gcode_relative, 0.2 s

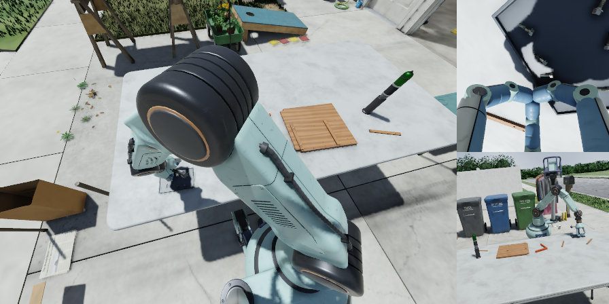R 351 377 14, 30 -3 -95, -39 91 -15, 0, tips 0 -8 132, 7 4 133, -7 4 132. Base. Head -14 62. Camera 41 194 650, 46 -11 -88, -24 -97 0

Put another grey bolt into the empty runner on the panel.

G91 G1 X-4.7 Y0.1 Z0.8 A0.1 B2.1 C0.1 S0.0
